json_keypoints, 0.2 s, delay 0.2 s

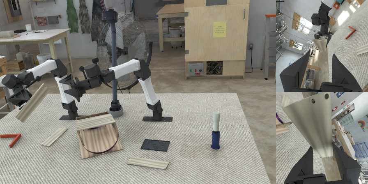R 494 -288 321, 71 63 -32, 52 -16 84, 61. L 399 -147 371, 32 -93 -17, -36 4 -93, 69. Camera 1657 535 852, -91 -20 -37, -18 98 -8
{"right": {"points": [409.2, -363.5, 359.5, 473.0, -281.5, 287.2, 515.1, -294.2, 355.1]}, "left": {"points": [360.7, -35.4, 391.1, 383.5, -145.3, 329.8, 415.4, -149.1, 412.5]}}

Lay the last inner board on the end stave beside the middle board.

{"right": {"points": [385.9, -319.5, 371.3, 435.3, -218.9, 313.6, 467.4, -224.1, 383.9]}, "left": {"points": [360.7, -35.4, 391.2, 383.5, -145.3, 329.8, 415.4, -149.0, 412.5]}}
